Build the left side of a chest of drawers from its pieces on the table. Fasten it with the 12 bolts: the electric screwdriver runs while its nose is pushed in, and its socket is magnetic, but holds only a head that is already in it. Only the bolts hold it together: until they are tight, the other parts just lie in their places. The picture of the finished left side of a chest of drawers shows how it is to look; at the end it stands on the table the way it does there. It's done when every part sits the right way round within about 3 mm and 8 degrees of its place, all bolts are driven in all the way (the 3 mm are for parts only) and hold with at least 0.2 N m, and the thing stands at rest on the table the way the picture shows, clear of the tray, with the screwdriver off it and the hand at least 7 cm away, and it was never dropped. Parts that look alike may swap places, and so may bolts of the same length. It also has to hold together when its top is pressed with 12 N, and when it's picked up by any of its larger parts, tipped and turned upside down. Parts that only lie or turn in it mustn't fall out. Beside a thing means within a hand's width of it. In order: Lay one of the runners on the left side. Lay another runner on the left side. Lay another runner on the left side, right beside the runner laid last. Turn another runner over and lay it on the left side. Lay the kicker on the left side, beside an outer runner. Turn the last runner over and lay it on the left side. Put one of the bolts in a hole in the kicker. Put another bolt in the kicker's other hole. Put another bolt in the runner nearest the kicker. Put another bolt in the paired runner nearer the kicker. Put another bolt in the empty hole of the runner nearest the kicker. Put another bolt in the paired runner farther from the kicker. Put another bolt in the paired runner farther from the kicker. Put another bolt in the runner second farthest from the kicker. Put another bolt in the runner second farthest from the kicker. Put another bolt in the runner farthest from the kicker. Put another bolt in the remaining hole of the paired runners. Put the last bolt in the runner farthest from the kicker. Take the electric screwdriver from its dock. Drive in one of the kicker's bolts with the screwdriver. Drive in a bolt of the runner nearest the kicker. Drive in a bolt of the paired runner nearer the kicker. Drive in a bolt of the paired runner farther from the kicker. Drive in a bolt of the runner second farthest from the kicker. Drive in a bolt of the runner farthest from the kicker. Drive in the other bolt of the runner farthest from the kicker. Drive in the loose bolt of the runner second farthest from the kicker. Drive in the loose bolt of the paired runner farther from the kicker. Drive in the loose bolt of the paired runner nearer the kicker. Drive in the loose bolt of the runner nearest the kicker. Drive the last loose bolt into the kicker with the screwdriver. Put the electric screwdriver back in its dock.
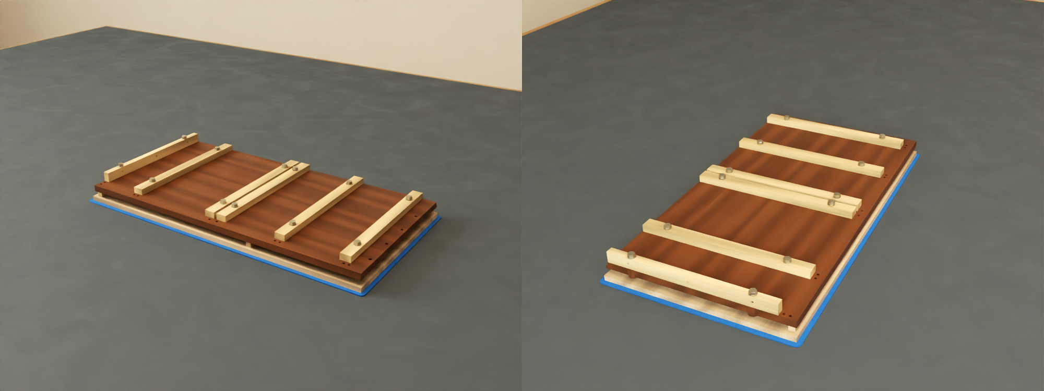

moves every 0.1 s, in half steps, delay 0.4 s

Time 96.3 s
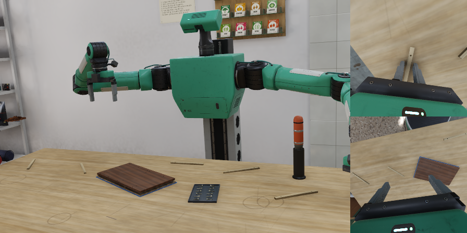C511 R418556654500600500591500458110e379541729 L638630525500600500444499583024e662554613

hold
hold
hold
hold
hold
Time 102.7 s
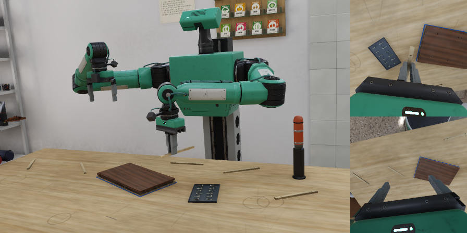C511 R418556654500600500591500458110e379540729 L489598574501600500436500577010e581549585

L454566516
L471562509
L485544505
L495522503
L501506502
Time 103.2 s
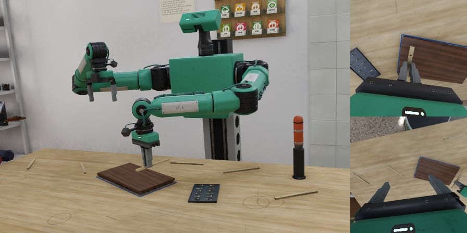C511 R418556654500600500591500458110e379541729 L466612581501600501435500576010e559555591

hold
L503498501
hold
hold
hold
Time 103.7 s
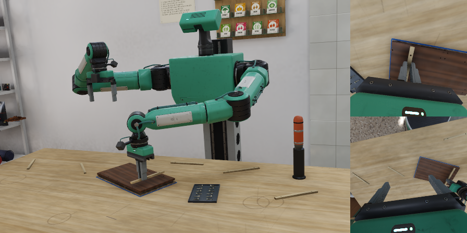C511 R418556654500600500591500458110e379541729 L461622582500600500435500576010e554561594

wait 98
L503502501
L504512500500498500500
L504518500
L503514501
L503508501
hold
L503502501500500500514
L503500501502500499509
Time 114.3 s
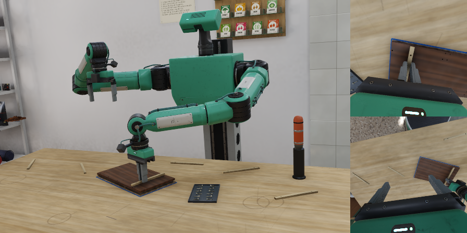C511 R418556654500600500591500458110e379541729 L462625582500600501434500575010e554563594

hold
hold
hold
hold
hold
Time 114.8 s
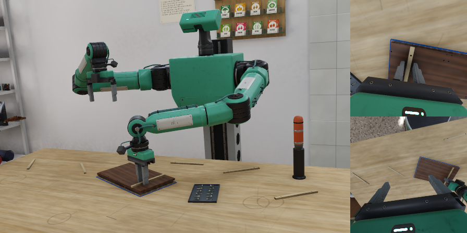C511 R418556654500600500591500458110e379541729 L462626582500600501434499576023e554563594

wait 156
L503490501
L503476501
L515456499
L535440499e532468483
L554432496
L567434496
L576440496500500500500
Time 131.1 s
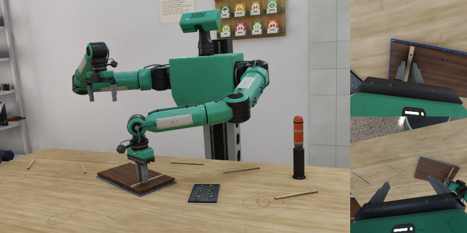C511 R418556654500600500591500458110e379541729 L462624582500600501434499576019e554562594

L580444495
L583446493e574474484
Re500504496 L586446494
L586448494
L586450494
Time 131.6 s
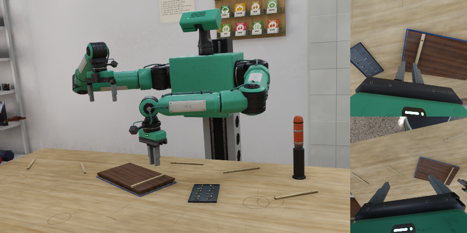C511 R418556654500600500591500458110e379541729 L474609581500600501434499576019e570554588

L585450492
L588454493499500498500e574476502
L588454493
L589454495
L587454496
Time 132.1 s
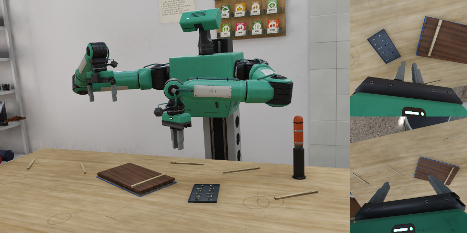C511 R418556654500600500591500458110e379541729 L499593579500600501435499576019e592548584

L587456496
L586456494
L588456493e571480523
L583458493
L578462496
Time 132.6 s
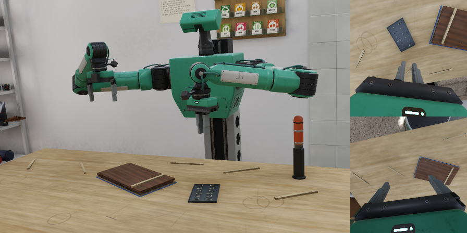C511 R418556654500600500591500458110e379542729 L521581577500600500435500576019e614542586

L565470497
L544478499e532488516
L524488499
L509494500
hold
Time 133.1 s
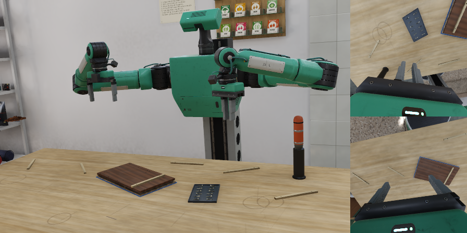C511 R418556654500600500591500458110e379541729 L544570575500600500435500576019e634538593

hold
hold
hold
hold
hold
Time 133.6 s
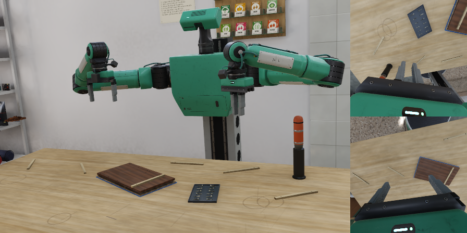C511 R418556654500600500591500458110e379540729 L552566574500600500435500576019e639537596

hold
B500498500
B500490500
B500478500
B500466500
B500456500
B501448500
B501442500
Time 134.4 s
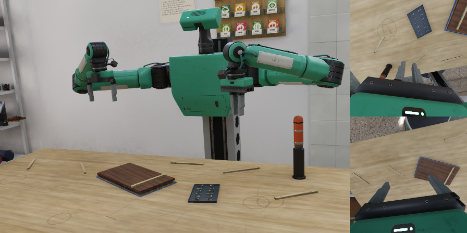C511 R417556655500600500591500458110e378540730 L551566575500600500435500576019e637536596

B500438500
B500437500
B500438500
B500442500
B501448500
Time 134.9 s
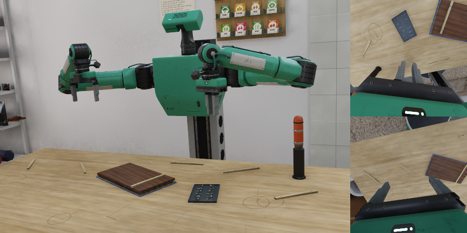C511 R397556664500600500591500458110e355540741 L531566584500600500435500576019e614536607

B501456500
B500466500
B500478500
B500490500
hold
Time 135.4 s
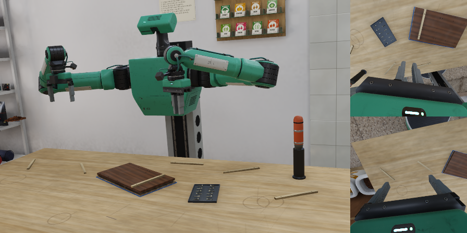C511 R363556680500600500591500458110e325540754 L497566600501600500435500576019e585536621

hold
hold
hold
hold
hold
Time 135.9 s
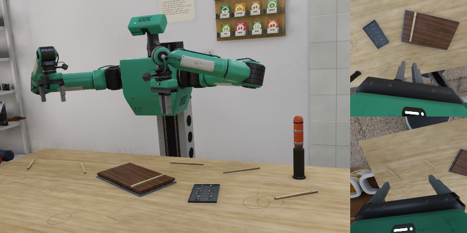C511 R354556684500600500591500458110e315540758 L488566604501600500435500576019e575537625

hold
hold
hold
hold
hold
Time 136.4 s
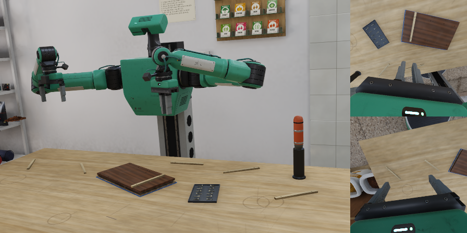C511 R354556684500600500591500458110e315540759 L488566604501600500435500576019e575536625

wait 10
L502504508500504500500
L504514518500512500500
L509528529500520500505
L510538539500528500500
L511544546500532500500
L512548548500532500500
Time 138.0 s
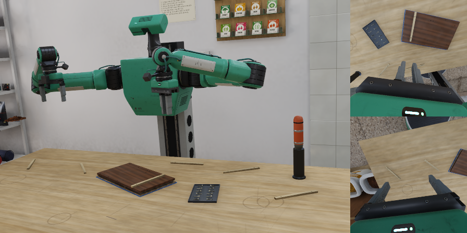C511 R354556683500600500591500458110e315540758 L488566604501600500435500576019e575537625

L511550546500534500500
L510550544500534500500
L511552546500534500500
L512552548500532500500
L512552548501532502500
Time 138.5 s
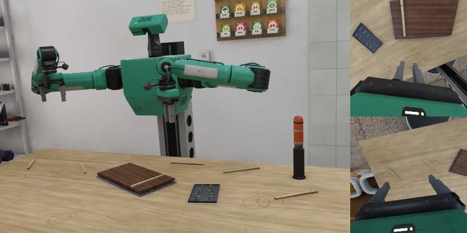C511 R354556684500600500591500458110e315540758 L491577615501600500457500590024e581542628

L512554548501534502500
L512556548500534500500e514514511
L511558546500534500500
L511560546500534500500
L511564546502532499500
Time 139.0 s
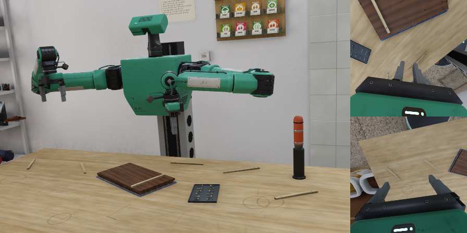C511 R354556683500600500591500458110e315540758 L493591626501600500485500599024e586547632

L511566541500530500500
L509568538500528500500
L507558528500520500500
L503540516500510500500
L502522508500504500500
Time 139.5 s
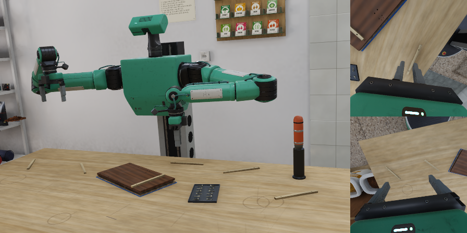C511 R354556684500600500591500458110e315540758 L497610640500600500521500598024e589553635

L502508504
hold
hold
hold
hold
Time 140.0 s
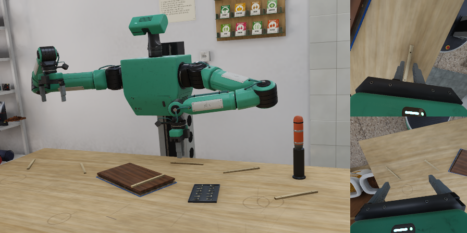C511 R354556683500600500591500458110e315540758 L498623646501600500536500593024e590559636

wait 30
L500504500
L500514500
L501522502
L502524504
L500522504
L499516503
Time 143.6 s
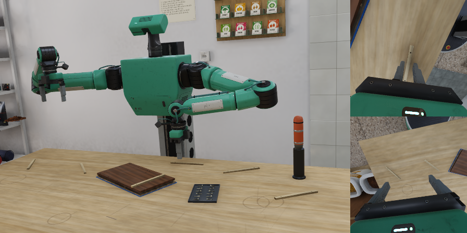C511 R354556683500600500591500458110e315540758 L498624646501600500536500593024e590559636

L501508502
hold
hold
L500498500501500502477
hold
